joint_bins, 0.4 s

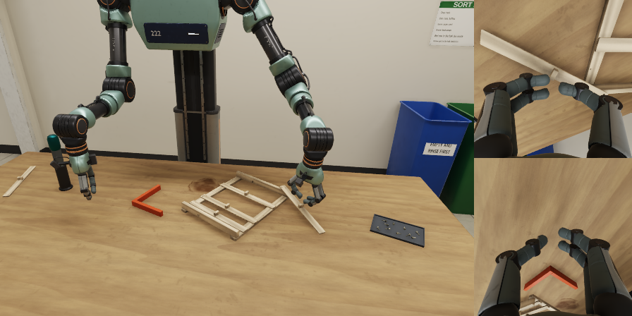R joints 9 -1 80 0 -90 155, 458 -227 69, -3 1 -100, -90 -43 2, 16, tips 0 -17 145, 12 16 147, -12 16 147. L joints 3 33 69 37 -84 44, 371 478 50, -14 -6 -99, -55 -83 13, 12, tips 0 17 128, 12 -13 130, -12 -13 130. Torso joints 864. Base. Camera 1240 361 605, -90 -11 -43, -13 99 1

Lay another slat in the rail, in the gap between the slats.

128 128 128 128 128 128 34 128 128 128 128 128 128 128 128 128 128 128 128 128 128 128 26 128 129 130 128 124 130 128 124 130 128 128 128 128
